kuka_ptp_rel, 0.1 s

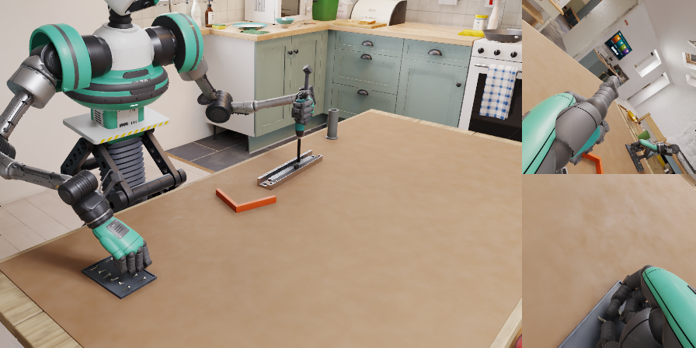R joints 22 54 -18 93 64 -62 -6, 509 -340 11, -15 7 -99, 94 32 -12, 1, tips 17 35 106, 18 59 108, 7 43 74, -10 40 66, -21 39 59. L joints 4 29 34 92 118 -92 15, 405 339 220, -16 -99 1, -99 16 0, 0, tips 65 -95 79, 22 -49 84, 5 -47 84, -11 -43 82, -29 -54 80. Torso joints 235. Base. Camera 1334 -843 658, -60 69 -41, 75 66 1

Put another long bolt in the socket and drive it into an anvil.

R: PTP_REL {A1 0.00, A2 -0.14, A3 -0.09, A4 -0.22, A5 -0.08, A6 0.15, A7 -0.13}
R: GRIP(1.0)
